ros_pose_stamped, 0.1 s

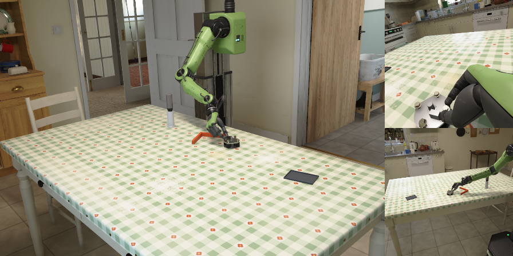R 502 -534 44, 68 14 -72, 21 -98 0, 3, tips 15 33 124, 16 60 125, 7 44 67, -10 41 60. Base. Camera 1740 -1804 686, -72 62 -32, 66 75 -5
pose: {position: {x: 0.5020, y: -0.5344, z: 0.0442}, orientation: {x: -0.921, y: -0.098, z: -0.374, w: 0.039}}
gripper: {position: 0.0035}
thumb: {thumb_x: 0.0150, thumb_y: 0.0333, thumb_z: 0.1241}
index: {index_x: 0.0160, index_y: 0.0597, index_z: 0.1252}
middle: {middle_x: 0.0067, middle_y: 0.0437, middle_z: 0.0670}
ring: {ring_x: -0.0101, ring_y: 0.0413, ring_z: 0.0595}
base: {forward: 0.0000, left: 0.0000, turn_left: 0.000}

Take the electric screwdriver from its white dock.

pose: {position: {x: 0.5023, y: -0.5346, z: 0.0443}, orientation: {x: -0.921, y: -0.098, z: -0.374, w: 0.039}}
gripper: {position: 0.0033}
thumb: {thumb_x: 0.0147, thumb_y: 0.0332, thumb_z: 0.1241}
index: {index_x: 0.0159, index_y: 0.0599, index_z: 0.1252}
middle: {middle_x: 0.0067, middle_y: 0.0438, middle_z: 0.0669}
ring: {ring_x: -0.0100, ring_y: 0.0414, ring_z: 0.0594}
